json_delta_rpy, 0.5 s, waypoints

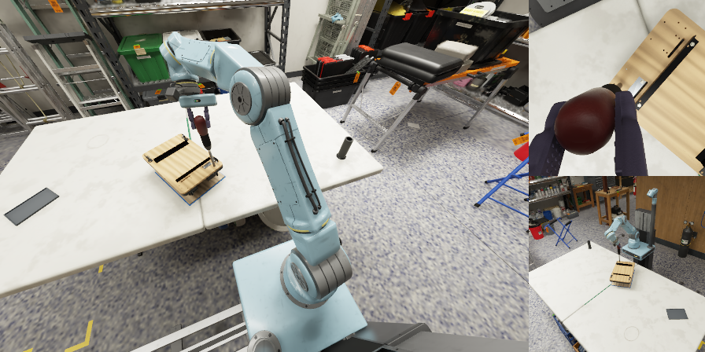R 537 205 297, -51 10 -86, 18 98 1, 34. Base. Camera 11 159 638, 59 -21 -78, -34 -94 0

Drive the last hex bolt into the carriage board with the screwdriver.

{"arm": {"position": {"x": 5.4, "y": -1.6, "z": -0.1}, "rotation": {"roll": 0.0, "pitch": 0.4, "yaw": -19.2}, "grip": 0.36}, "base": {"forward": -0.1, "left": 0.2, "turn_left": 0.0}}
